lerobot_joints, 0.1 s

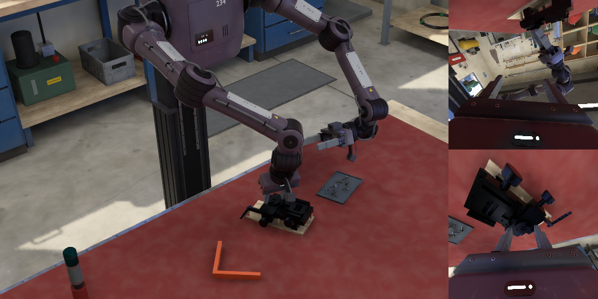R joints 76 3 -115 48 -71 26 -24, 471 -38 77, -37 11 -92, -31 -95 1, 46. L joints 48 41 -86 53 -66 82 -35, 424 156 160, -16 -99 4, 92 -14 36, 87. Torso joints 821. Base. Camera 1617 -1002 1263, -68 47 -56, 59 80 -5
{"right_j1.pos": 75.8, "right_j2.pos": 2.7, "right_j3.pos": -114.7, "right_j4.pos": 48.2, "right_j5.pos": -70.8, "right_j6.pos": 25.8, "right_j7.pos": -24.2, "right_grip.pos": 42, "left_j1.pos": 48.5, "left_j2.pos": 41.2, "left_j3.pos": -86.0, "left_j4.pos": 52.9, "left_j5.pos": -66.0, "left_j6.pos": 82.1, "left_j7.pos": -35.1, "left_grip.pos": 79, "t1.pos": 820.7, "forward.pos": 0.0, "left.pos": 0.0, "turn_left.pos": 0.0}

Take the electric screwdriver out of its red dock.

{"right_j1.pos": 78.4, "right_j2.pos": 4.7, "right_j3.pos": -112.8, "right_j4.pos": 52.3, "right_j5.pos": -72.9, "right_j6.pos": 25.4, "right_j7.pos": -22.9, "right_grip.pos": 42, "left_j1.pos": 48.4, "left_j2.pos": 41.2, "left_j3.pos": -85.9, "left_j4.pos": 52.8, "left_j5.pos": -66.0, "left_j6.pos": 82.1, "left_j7.pos": -35.1, "left_grip.pos": 79, "t1.pos": 820.7, "forward.pos": 0.0, "left.pos": 0.0, "turn_left.pos": 0.0}
